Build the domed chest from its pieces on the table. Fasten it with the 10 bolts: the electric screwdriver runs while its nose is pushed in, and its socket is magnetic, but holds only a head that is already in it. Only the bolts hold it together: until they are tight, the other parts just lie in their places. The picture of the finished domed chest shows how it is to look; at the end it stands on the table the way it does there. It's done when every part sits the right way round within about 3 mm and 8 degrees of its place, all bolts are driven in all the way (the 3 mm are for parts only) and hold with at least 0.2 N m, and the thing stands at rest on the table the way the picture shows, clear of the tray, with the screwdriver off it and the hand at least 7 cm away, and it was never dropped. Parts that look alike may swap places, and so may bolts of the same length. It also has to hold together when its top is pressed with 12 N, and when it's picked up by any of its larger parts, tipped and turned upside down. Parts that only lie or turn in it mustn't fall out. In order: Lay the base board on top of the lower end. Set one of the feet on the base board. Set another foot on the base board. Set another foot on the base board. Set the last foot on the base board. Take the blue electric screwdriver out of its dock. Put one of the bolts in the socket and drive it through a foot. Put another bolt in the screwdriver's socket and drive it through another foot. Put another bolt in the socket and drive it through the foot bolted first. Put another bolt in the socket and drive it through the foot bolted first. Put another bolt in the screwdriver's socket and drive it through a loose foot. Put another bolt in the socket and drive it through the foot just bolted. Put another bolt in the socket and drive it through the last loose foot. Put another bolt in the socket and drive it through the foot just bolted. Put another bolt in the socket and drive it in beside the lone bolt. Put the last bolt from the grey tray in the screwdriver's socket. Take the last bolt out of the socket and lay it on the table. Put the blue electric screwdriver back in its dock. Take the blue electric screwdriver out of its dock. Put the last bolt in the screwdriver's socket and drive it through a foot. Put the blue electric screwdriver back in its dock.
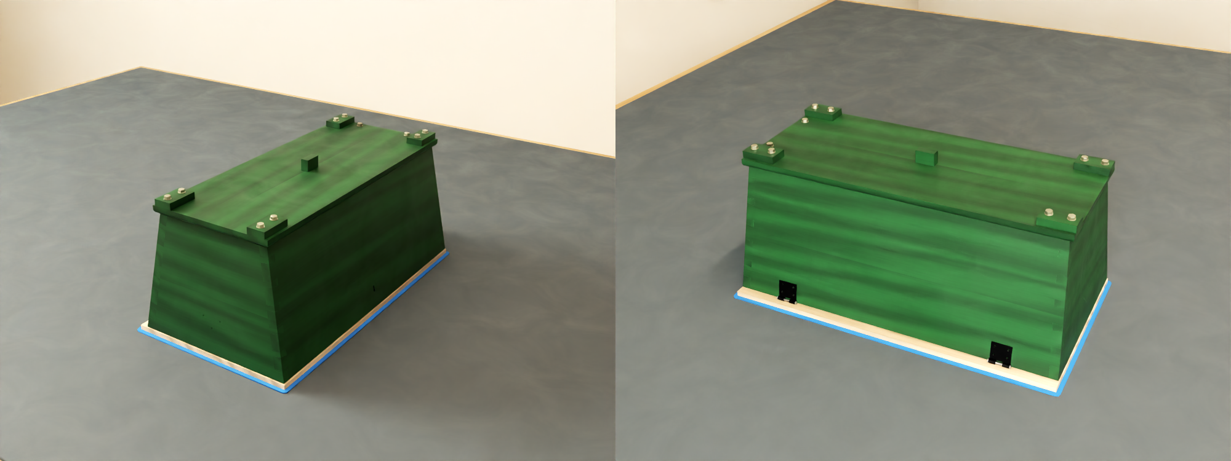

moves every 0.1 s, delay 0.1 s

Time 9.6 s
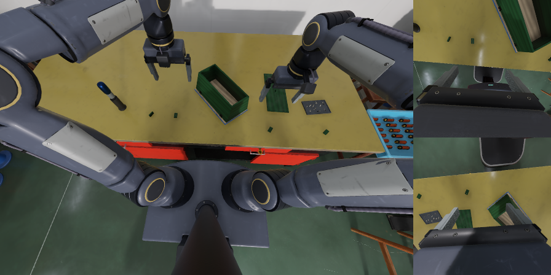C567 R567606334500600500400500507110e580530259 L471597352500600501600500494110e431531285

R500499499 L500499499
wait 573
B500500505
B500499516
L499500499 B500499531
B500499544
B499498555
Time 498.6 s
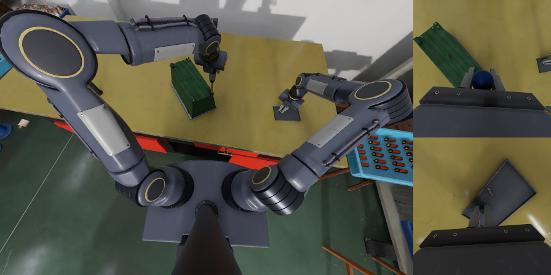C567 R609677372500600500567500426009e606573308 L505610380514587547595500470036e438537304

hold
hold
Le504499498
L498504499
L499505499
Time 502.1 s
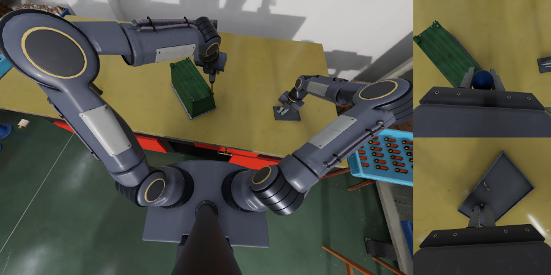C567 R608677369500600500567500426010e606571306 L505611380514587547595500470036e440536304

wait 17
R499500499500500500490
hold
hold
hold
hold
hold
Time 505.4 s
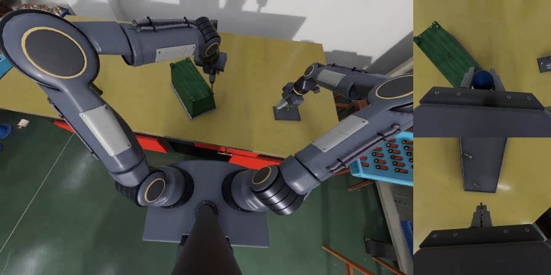C567 R595657362476597500503501400002e604559296 L506610376515587547595500469036e440534301

R469486496485539516500
R469486495483537516500
R469485496481536515500
R469485496479535515500
R469484496477534516500
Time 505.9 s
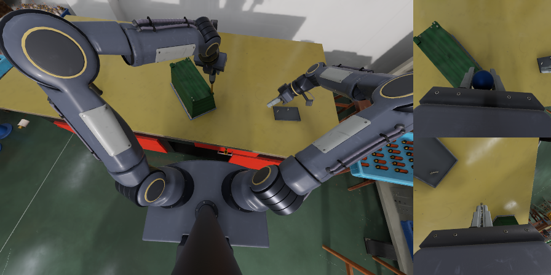C567 R578650360449586501440466428002e603556295 L506610376515587547595500469036e440534301

R470484495475534517500
R470483494474532516500
R470483494472530516500
R471483495470527516500
R471483496468526517500
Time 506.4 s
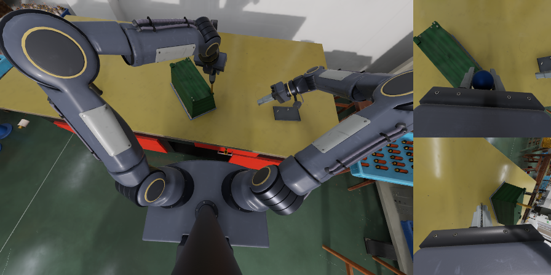C567 R562641358427568503432427497002e601554294 L506610376515587547595500469036e440534301

R471483496466524516500
R470483495465522516500
R470483495464521517500
R470484495463518517500
R470484495462515517500
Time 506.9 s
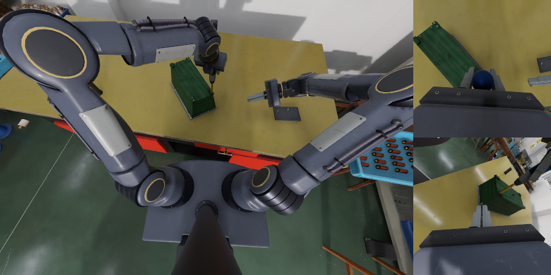C567 R546632356410544504471434569002e599553296 L506610376515587547595500469036e440534301

R469484495462514516500
R468485495464511515500e499504506
R469489496471508512500
R473493497479505509500
R481497499489502505500
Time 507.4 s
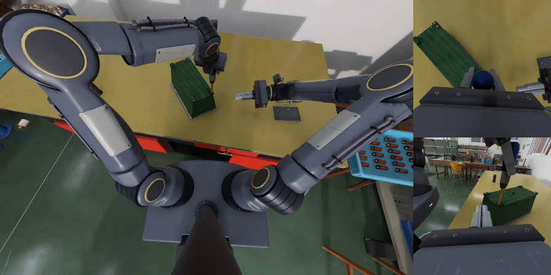C567 R529625354402519505503489599002e597555300 L506610376515587547595500469036e440534301

R490499500496501502500
R496500499
hold
hold
hold
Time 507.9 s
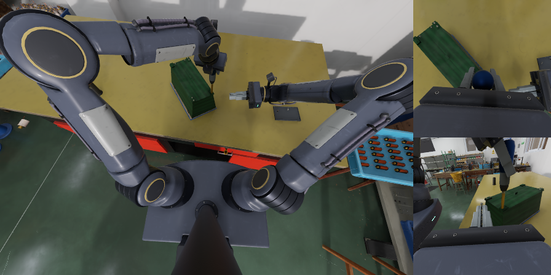C567 R524624354401515505505500600002e596556302 L506610376515587547595500469035e440534301

hold
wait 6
L499501499
L499494500
L501481497500499500500
L505466493500497500500
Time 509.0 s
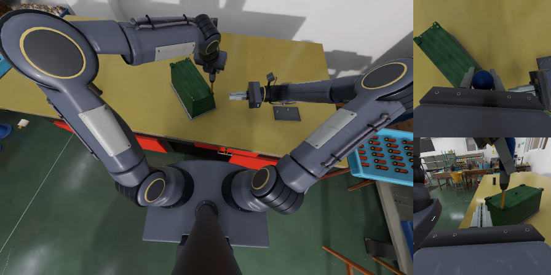C567 R523626357401515504504500600002e596557306 L505610380515587546595500470036e439536303

L512457485500495500500
L520460478500492500500
L526465473500490500500
L529470471500488500500
L526478473501489500500
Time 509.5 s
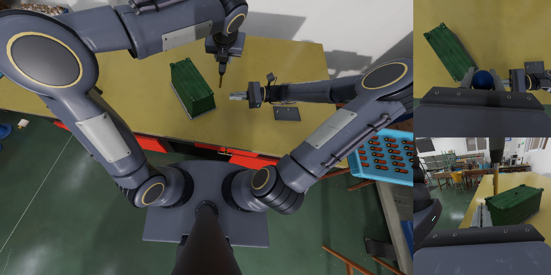C567 R523626357401515504504500600002e596557305 L515590369508588548599500484036e444533298

L520489477501492500500
L512497485500494499500
L506501492500497499500
L501502497
L499501498
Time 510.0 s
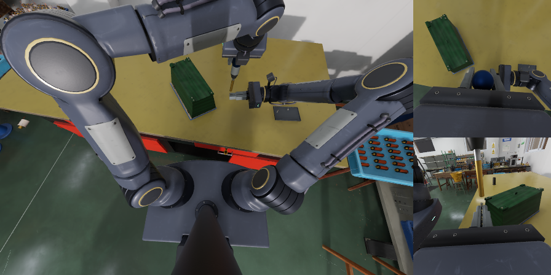C567 R523626357401515504504500600002e595557305 L523586361503587549600499495035e452532296

hold
hold
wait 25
L499500498
L499501498
L499503498
